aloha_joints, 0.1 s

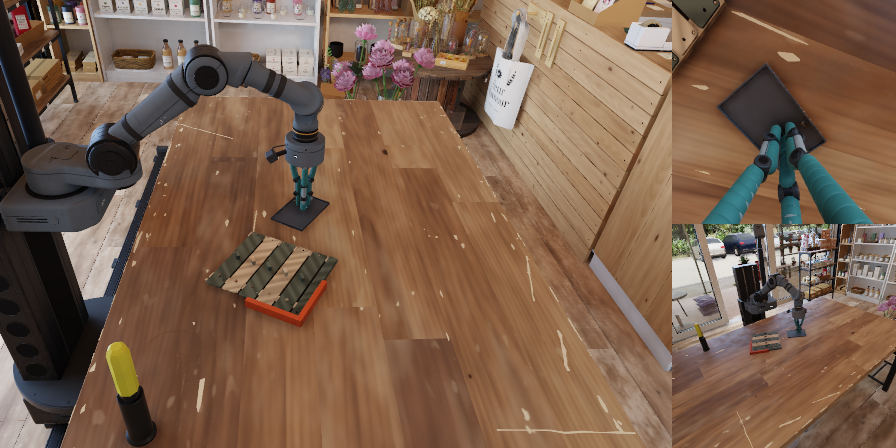R joints 11 -21 43 74 -21 74 -74, 651 46 16, 0 0 -100, -89 46 0, 9. Torso joints 585. Base. Camera 624 -1090 802, 9 80 -60, 100 -6 6
[0.192, -0.361, 0.752, 1.296, -0.359, 1.294, -1.286, 0.07, 0.585, 0.000, 0.000, 0.000]

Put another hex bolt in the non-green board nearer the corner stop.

[0.188, -0.355, 0.748, 1.282, -0.367, 1.315, -1.295, 0.06, 0.585, 0.000, 0.000, 0.000]
